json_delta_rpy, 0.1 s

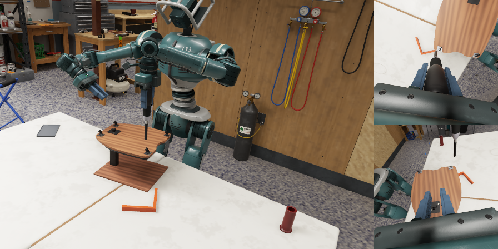R 482 -116 362, -25 78 -57, 95 30 0, 20. L 514 144 408, -1 0 -100, -99 -12 1, 35. Base. Camera 1344 783 808, -80 -44 -41, -52 85 10

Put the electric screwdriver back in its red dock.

{"left": {"grip": 0.19}, "base": {"forward": 2.4, "left": 10.2, "turn_left": 0.0}}
